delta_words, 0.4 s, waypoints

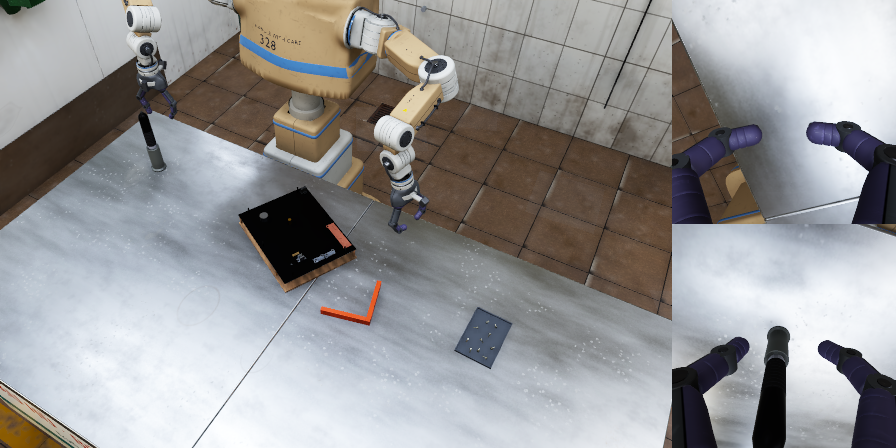R -552 1097 1431, -1 100 -1, 95 1 -31, 60, tips 0 -39 146, 0 38 147. L 203 1175 1032, 23 97 -11, -75 11 -65, 34, tips 0 26 130, 0 -25 130. Base. Camera 1270, 0 75 66, 100 0 0

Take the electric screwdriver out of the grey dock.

R up 6 near 10 cw 11 tipright 1 open 6t500497500i500503500 L right 0i500500500 B500500500
